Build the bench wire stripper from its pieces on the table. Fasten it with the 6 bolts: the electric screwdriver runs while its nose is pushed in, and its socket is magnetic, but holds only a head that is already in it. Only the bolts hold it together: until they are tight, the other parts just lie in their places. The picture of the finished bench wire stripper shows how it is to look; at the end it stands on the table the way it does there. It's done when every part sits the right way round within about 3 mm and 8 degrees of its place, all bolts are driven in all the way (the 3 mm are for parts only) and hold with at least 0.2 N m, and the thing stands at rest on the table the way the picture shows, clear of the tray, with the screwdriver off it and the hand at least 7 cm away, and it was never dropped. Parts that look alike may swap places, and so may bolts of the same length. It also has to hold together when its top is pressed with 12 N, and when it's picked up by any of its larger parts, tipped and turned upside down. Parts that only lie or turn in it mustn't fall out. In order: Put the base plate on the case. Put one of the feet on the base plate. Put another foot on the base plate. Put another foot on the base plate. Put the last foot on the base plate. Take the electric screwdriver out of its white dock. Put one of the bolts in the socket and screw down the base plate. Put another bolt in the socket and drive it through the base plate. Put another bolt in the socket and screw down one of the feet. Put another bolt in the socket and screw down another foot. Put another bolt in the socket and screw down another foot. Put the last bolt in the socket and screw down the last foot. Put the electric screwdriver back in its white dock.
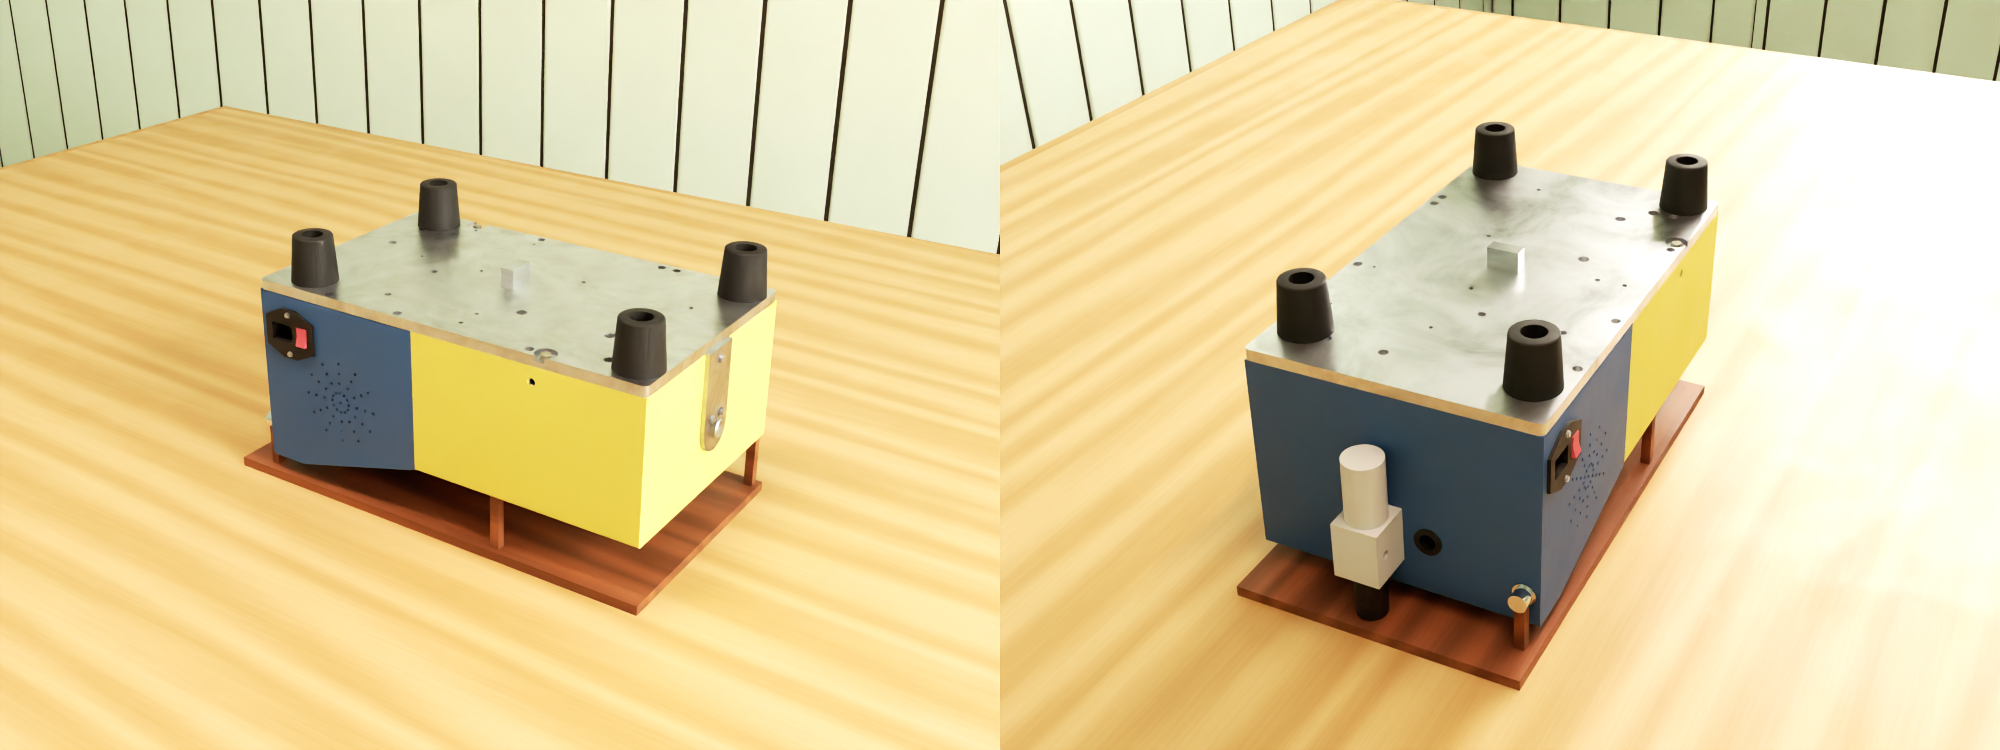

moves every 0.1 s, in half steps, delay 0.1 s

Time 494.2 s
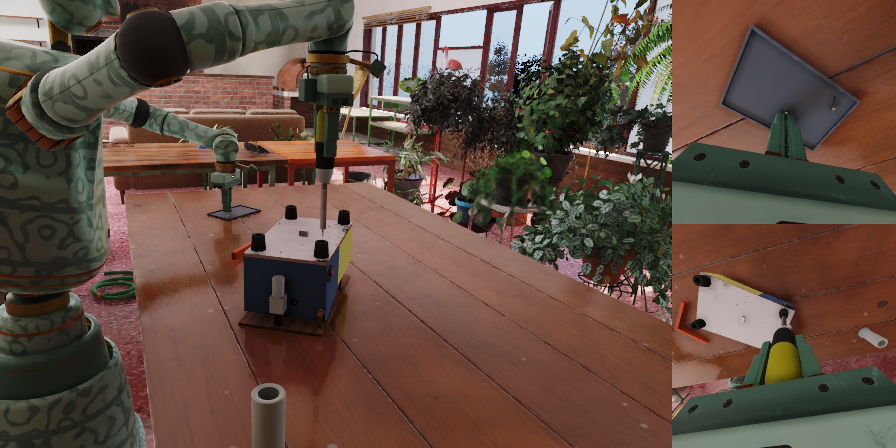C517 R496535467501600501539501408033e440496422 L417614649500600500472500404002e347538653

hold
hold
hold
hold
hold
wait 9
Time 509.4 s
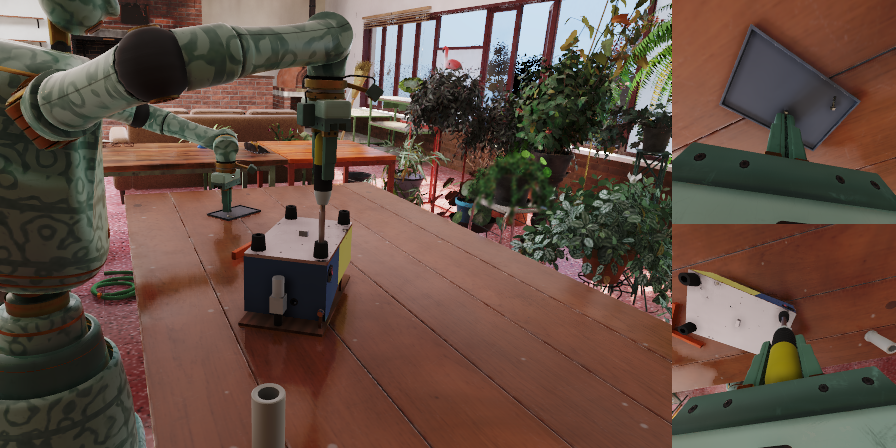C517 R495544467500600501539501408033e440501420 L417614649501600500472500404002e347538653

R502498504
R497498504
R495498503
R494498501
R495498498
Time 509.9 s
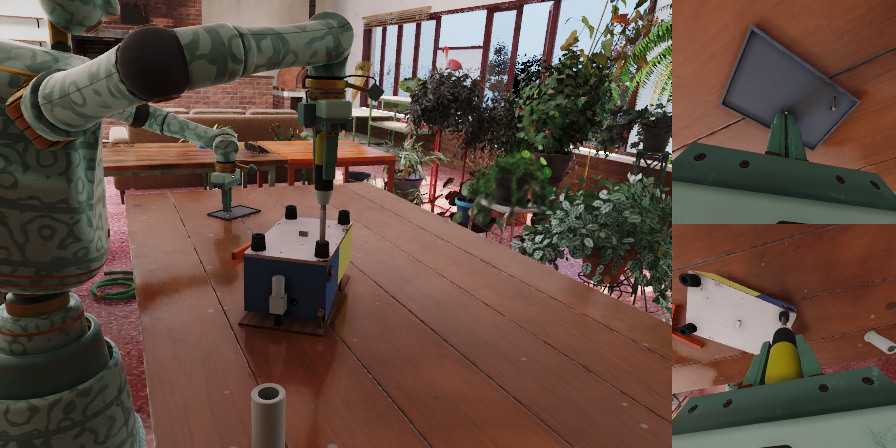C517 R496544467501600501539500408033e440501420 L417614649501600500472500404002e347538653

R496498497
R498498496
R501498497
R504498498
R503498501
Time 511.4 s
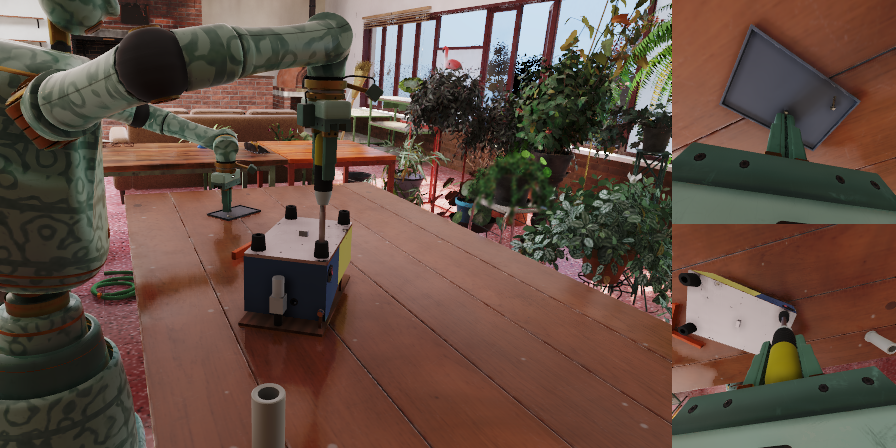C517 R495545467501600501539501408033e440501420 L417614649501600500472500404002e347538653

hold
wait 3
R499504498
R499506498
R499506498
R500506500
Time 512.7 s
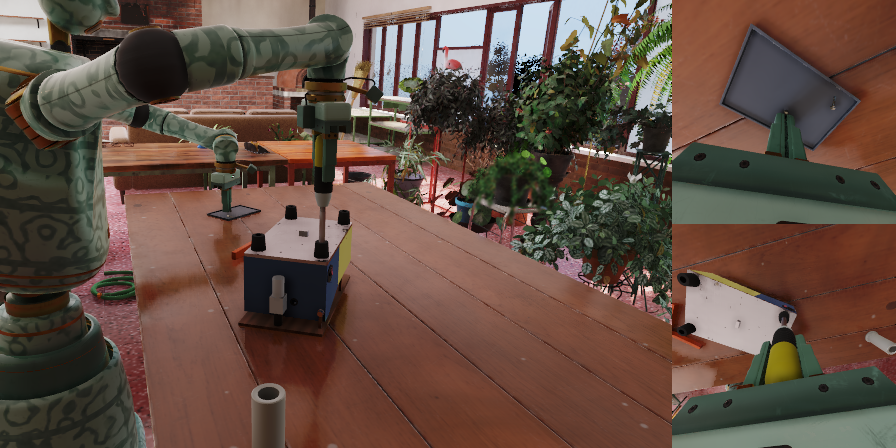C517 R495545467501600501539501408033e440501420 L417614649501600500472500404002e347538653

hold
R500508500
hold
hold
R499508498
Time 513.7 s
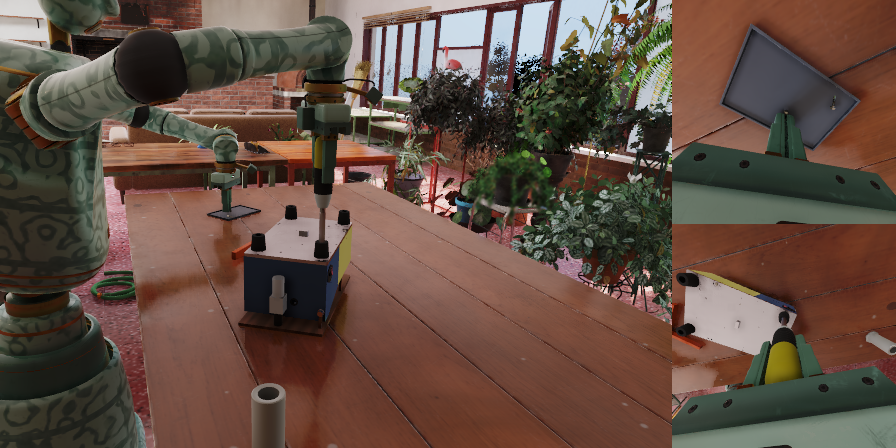C517 R495546467501600501539501408033e440502419 L417614649501600500472500404002e347538653

R499510498
hold
hold
hold
hold
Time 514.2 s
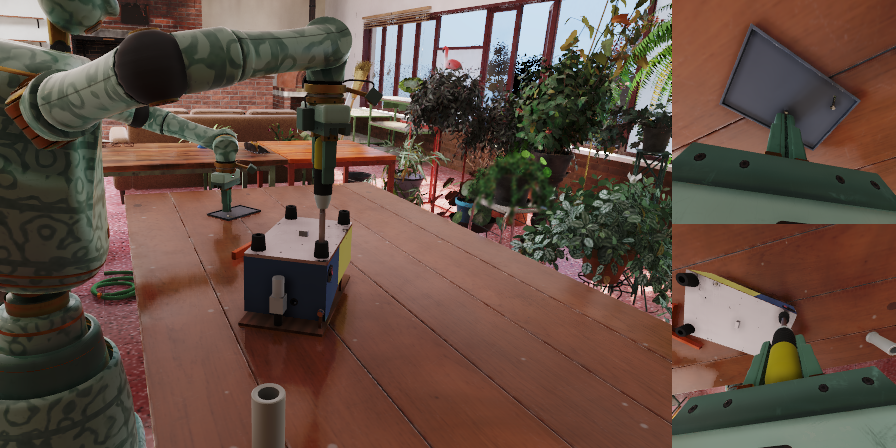C517 R495546467501600501539501408033e440502419 L417614649501600500472500404002e347538653

hold
hold
R500510500
hold
hold
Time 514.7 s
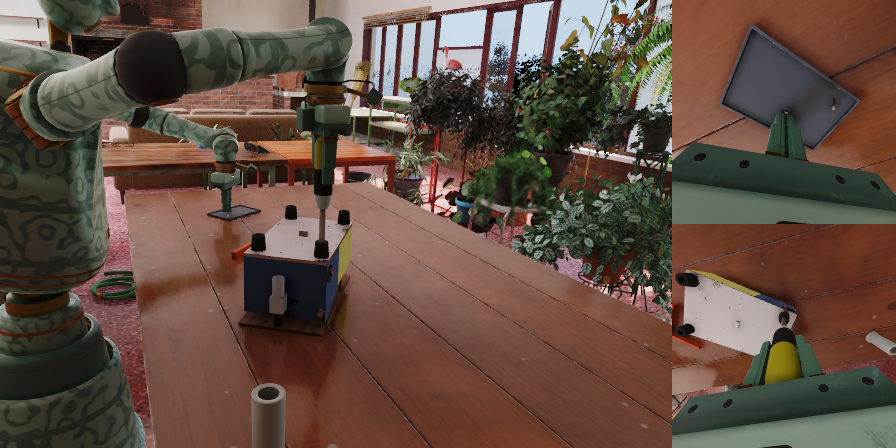C517 R495547467501600501539501408033e440502419 L417614649501600500472500404002e347538653

hold
hold
hold
R499510498
hold
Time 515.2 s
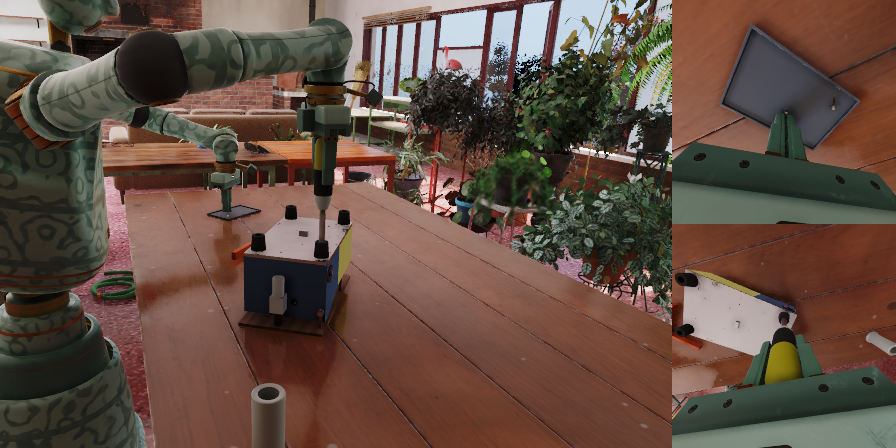C517 R495547467501600501539500408033e440502419 L417614649501600500472500404002e347538653

hold
hold
hold
hold
hold
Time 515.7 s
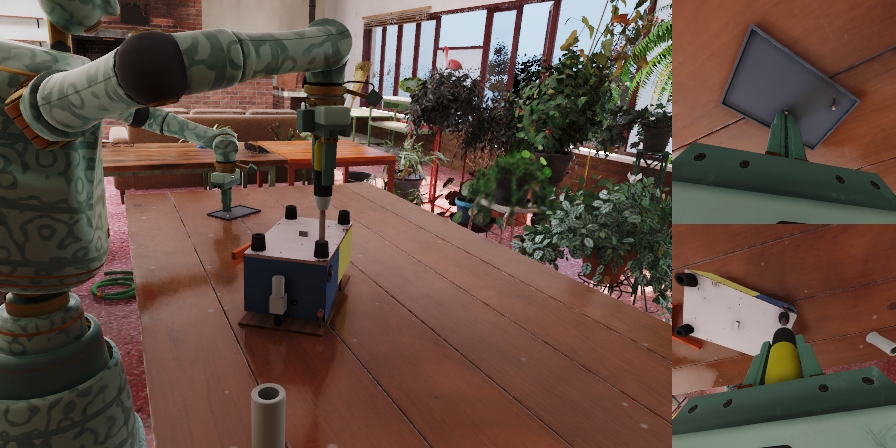C517 R495547467501600501539501408033e440502419 L417614649501600500472500404002e347538653

R500510500
hold
hold
hold
hold
hold
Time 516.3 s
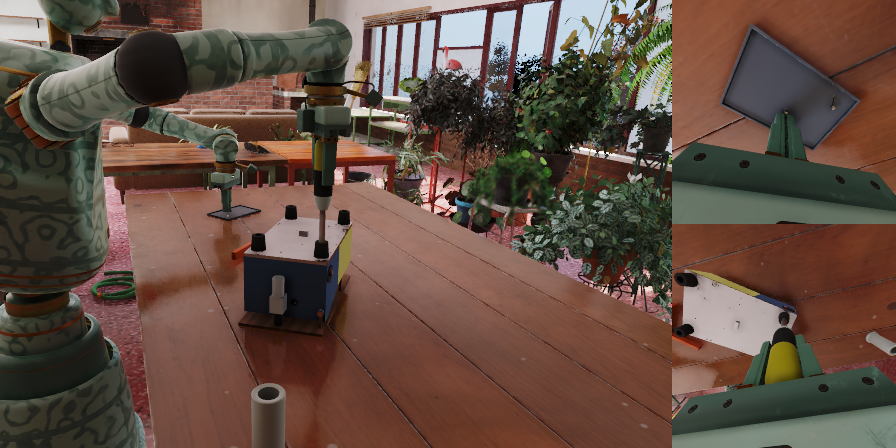C517 R495547467501600501539500408033e440502420 L417614649501600500472500404002e347538653

hold
hold
hold
hold
hold
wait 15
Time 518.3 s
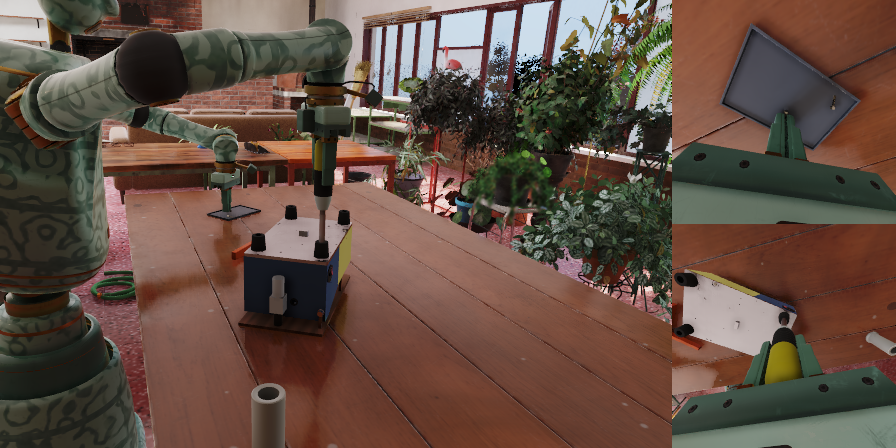C517 R495547467501600501539500408033e441502420 L417614649501600500472500404002e347538653

hold
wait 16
R499508498 L500496500
R499504498 L502488499
R499494498 L505478493497502499500
R499484498 L510468479494504497500
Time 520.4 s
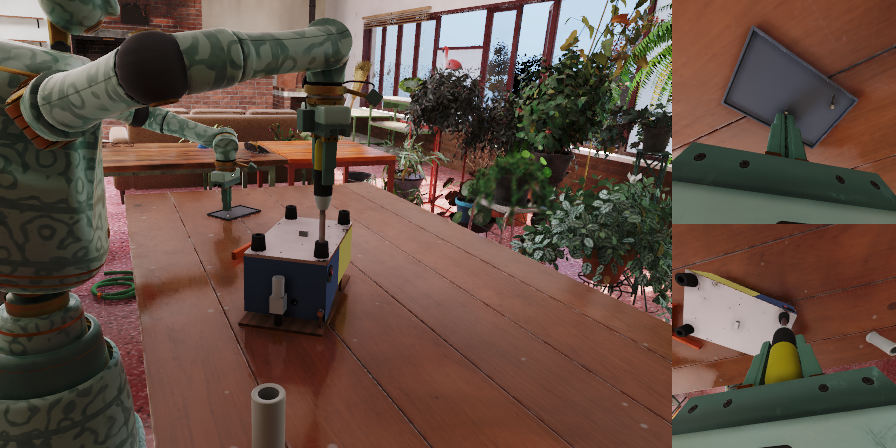C517 R495546467501600501539501408033e440502419 L417611649501600499471500404002e347537653

R500474500 L518464461487508493500
R498458501 L530464440480514488500
R496454509500498500500 L538470422471518483500
R492458520500492500500 L545478409467520479500
R487462540500486500500 L550480400465522475500
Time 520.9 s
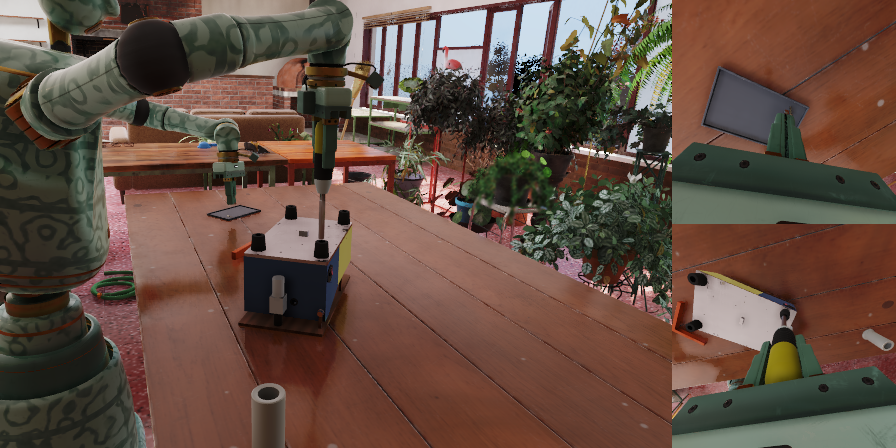C517 R495539468500600501540501408033e440499421 L424604635510598483460488409002e348537653

R478464561500480500500 L550482396466522473500
R471468578500474500500 L550480397467522472500
R465474590500468500500 L551480399466520470500
R466480596500466500500 L551480399468520469500
R466484596500466500500 L549480398467518467500
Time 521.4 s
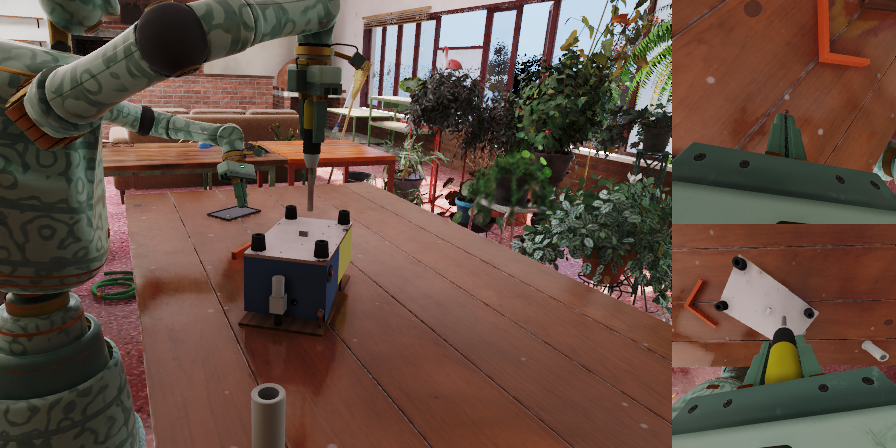C517 R489531487500600501560501420033e444492429 L438599608525584452439475424002e353544651

R465488597500466500500 L549478398469518466500
R463492598502466499500 L550478400470516464500
R466496599502466499500 L550476400470514464500
R466498599501466502500 L546476402470514464500
R467502598501466502500 L546476402472512463500
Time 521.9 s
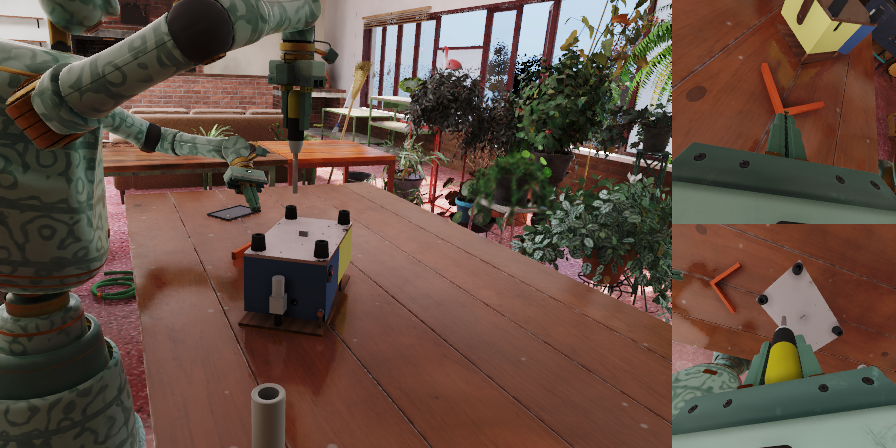C517 R480529512500600501581500442033e449488446 L451593582538558428422479442002e360555644

R466506599502466499500 L548476401471510461500
R466512599502466499500 L548478405473508460500
R466516599500468500500 L546478411474506464500
R467522593500470500500 L539480423479504468500
R471526583502472499500 L529484442483502475500
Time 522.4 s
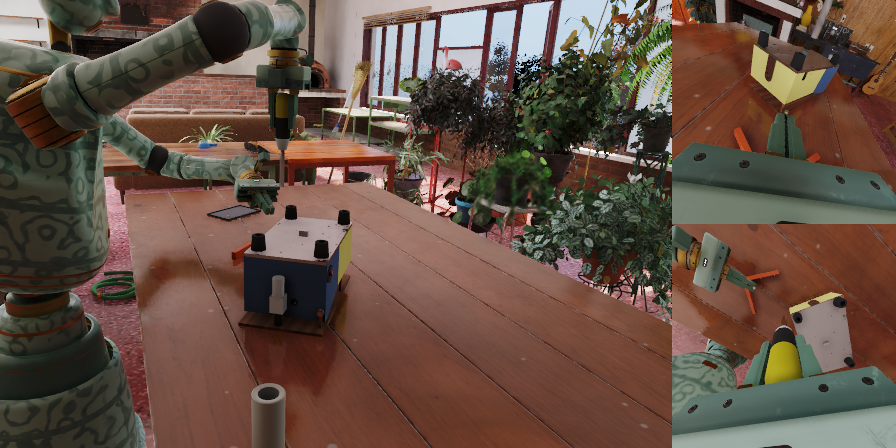C517 R471532538499600500595501468033e451487467 L463587558544525414412494453002e368570629

R478532566503476501500 L516492462489500483500
R483534545503484501500 L508496480
R491530527502490499500 L503498492498500496500
R497522511
R498512501
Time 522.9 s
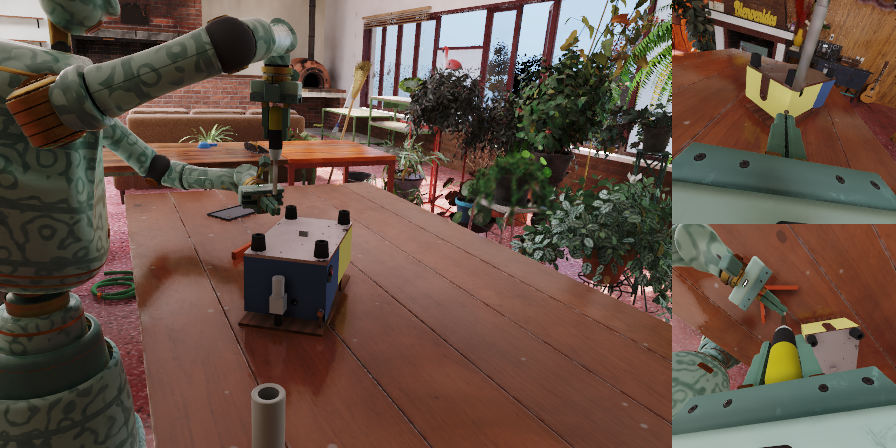C517 R466541552499600501599501484033e452492480 L466585551546515412411500454002e372576620

R499504498
hold
hold
hold
R499498498
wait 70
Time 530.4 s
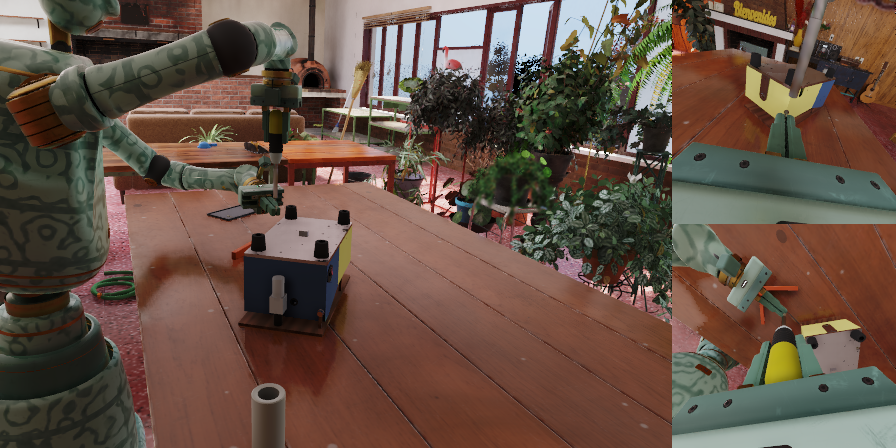C517 R466542551499600501599501484033e453493480 L466585551546515412411500454002e372576620

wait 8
R497498499
R498502501
R500508500
R500514500
R502516499
R502512499
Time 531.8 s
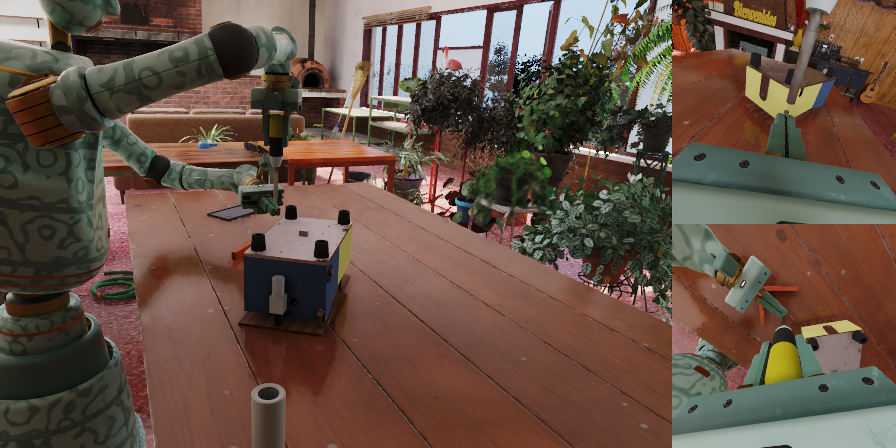C517 R466545552499600501599501484033e453494480 L466585551546515412411500454002e372576620

R499508498
R497506499
hold
R500500500
R500500500
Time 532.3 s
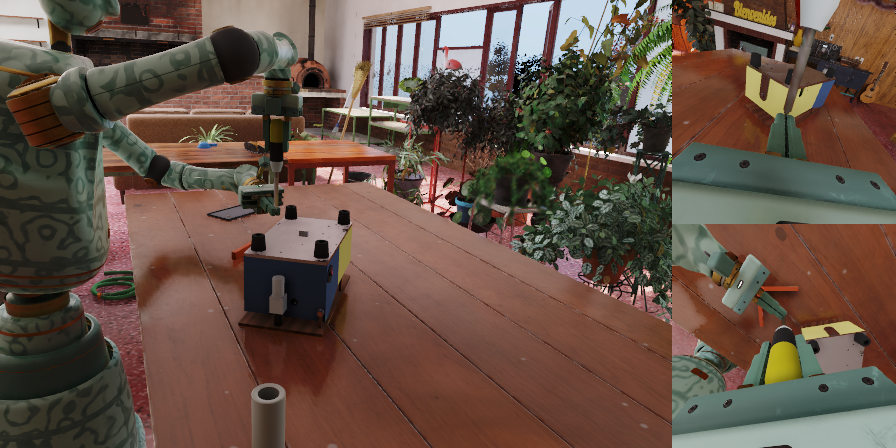C517 R467548552499600501599501484033e454496480 L466585551546515412411500454002e372576620

R497500499
R497500499500502500500
R500500500500508500500 L499496498
R500498500500512500500
R498498501500514500500
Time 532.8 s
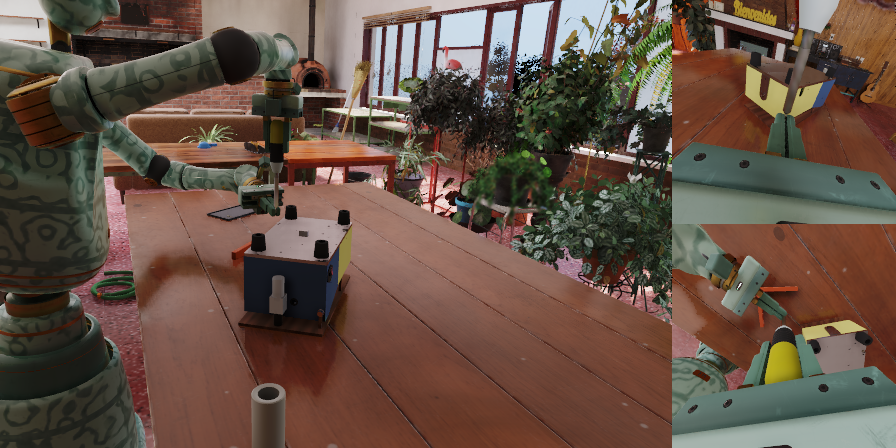C517 R467548552499600501598501480033e454496480 L466585551546515412411500454002e372576620

R496498502500514500500
R496500500500514500500
R496500497502514499500
R498500496502514499500
R498498496501516502500
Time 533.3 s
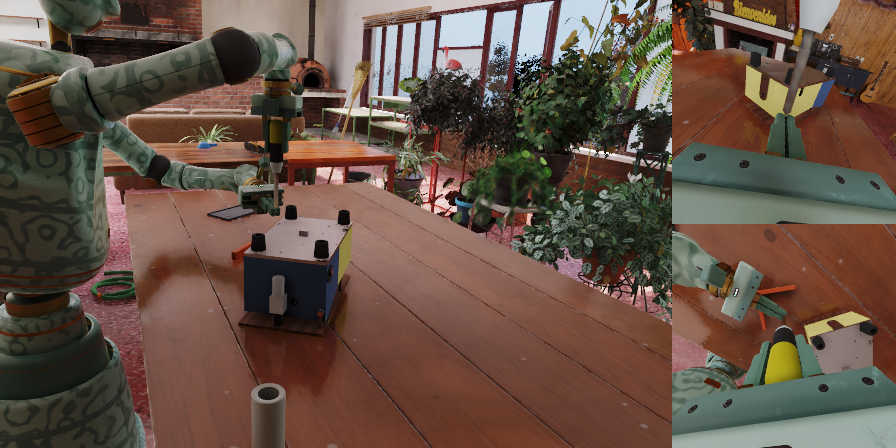C517 R466548552500600501595501468033e454496480 L466585551546515412411500454002e372576620

R499498498500516500500
R500500500500526500500
R500500500500552500500
R498500501500576500500
R498500501500586500500
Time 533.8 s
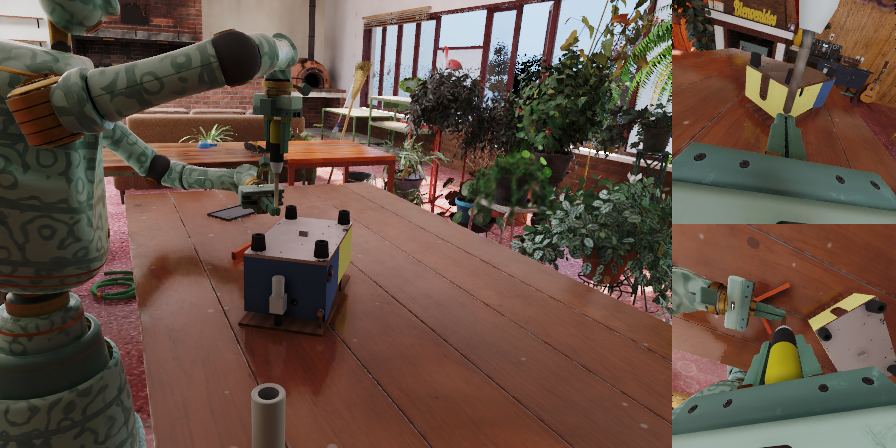C517 R467548551499600501580501440033e454497479 L466585551546515412411500454002e372576620

R497498499500588500500
R499498498500590500500
R499498498500590500500
R500498500500588500500
R498498501500588500500 L498498501
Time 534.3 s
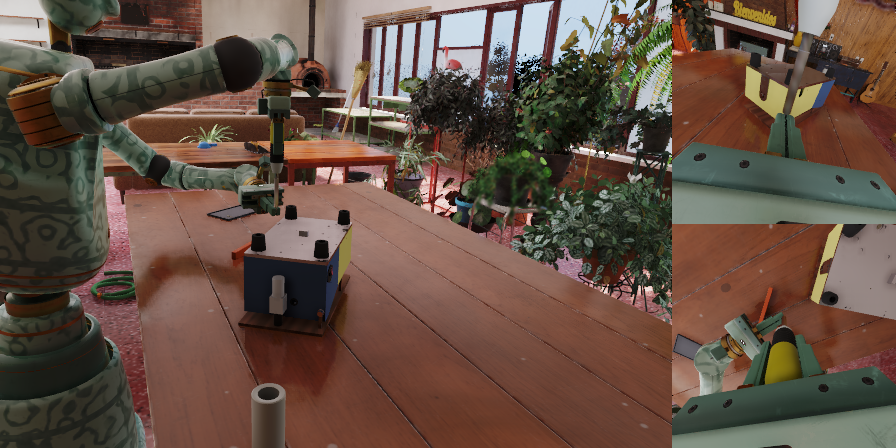C517 R467548551500600501512501401033e455499480 L466585551546515412411500454002e372576620

R498498501500588500500
R497498499500588500500
R499498498500588500500
R499500498500576500500
R499500498500544500500
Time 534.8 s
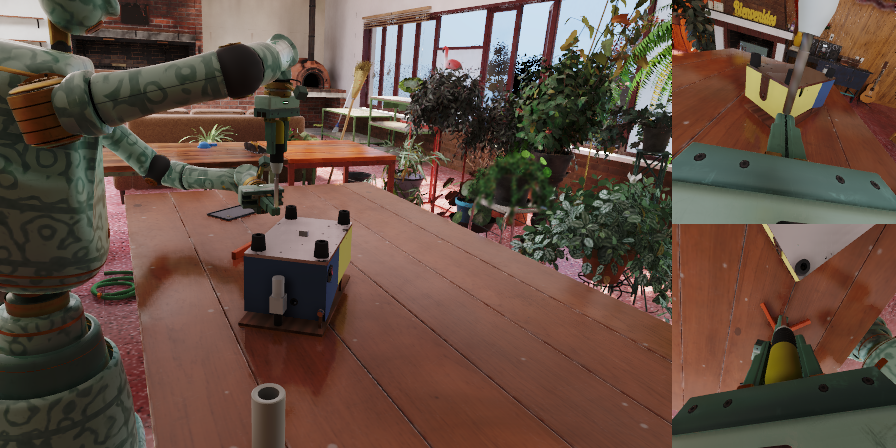C517 R467548551500600501438501422033e456502480 L466585551546515412411500454002e372576620

hold
hold
hold
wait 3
L497498499500500500514
L497498499500500500510
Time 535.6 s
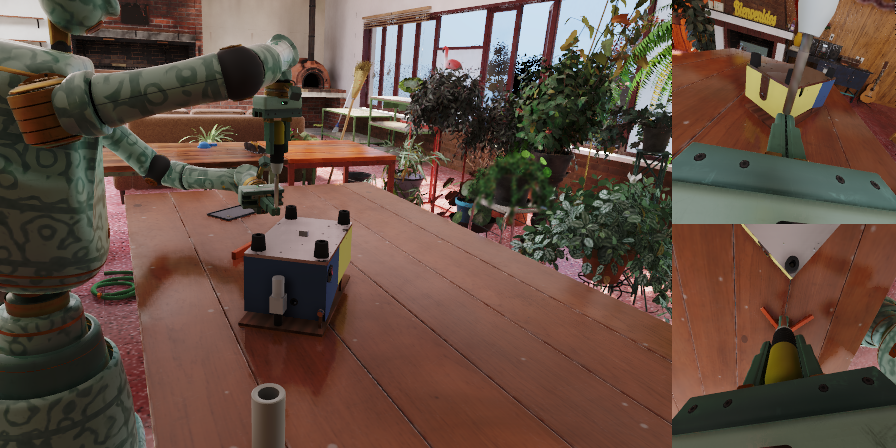C517 R467549551500600501429500430033e456503480 L466585551546515412411500454001e372576620

R498498501
L500500500
hold
R499492498
R499488498
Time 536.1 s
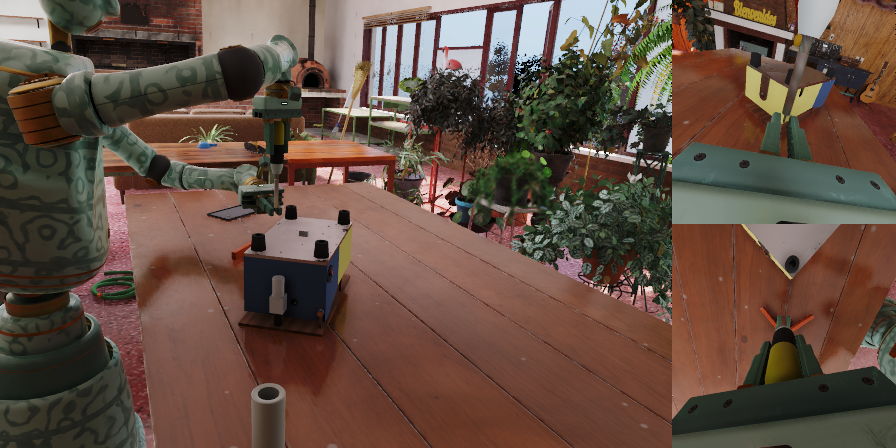C517 R467549551500600501429500430033e456503480 L466585551546515412411500454011e372576620

R499480498
R499474498
R499472498
R499478498
R499486498
